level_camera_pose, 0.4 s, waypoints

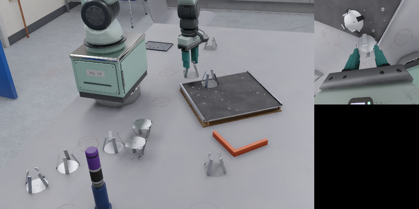R 87 693 1436, 0 100 0, -68 0 -73, 43. Camera 812, -4 52 85, 100 7 0
R522673609500600500432500427043

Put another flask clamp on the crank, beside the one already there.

R523677597500600501448500415033
